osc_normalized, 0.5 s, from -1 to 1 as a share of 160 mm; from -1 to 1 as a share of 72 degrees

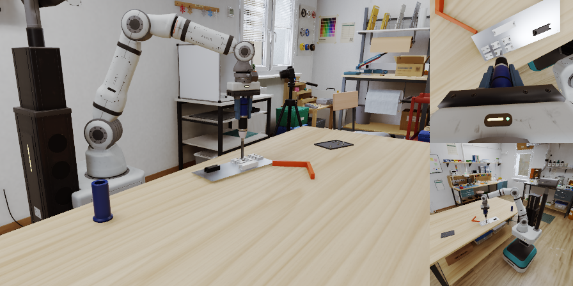R 375 -407 939, 1 0 -100, -89 46 -1, 33. Base. Camera -601 -1089 1147, 74 62 -25, 64 -77 0

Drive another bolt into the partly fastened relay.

[-0.005, 0.000, 0.014, 0.000, 0.000, 0.000, 1.00, 0.000, 0.000, 0.000]
